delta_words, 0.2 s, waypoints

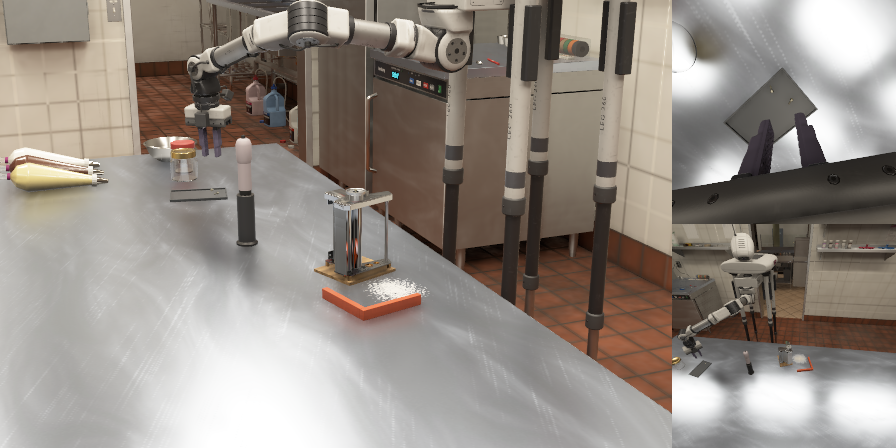R -327 531 2318, 4 100 7, 94 -1 -33, 25. Base. Camera 648, 0 30 95, 100 1 0

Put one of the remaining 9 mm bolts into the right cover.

R left 7 down 46 away 11 tipnear 3 ccw 3 tipleft 1
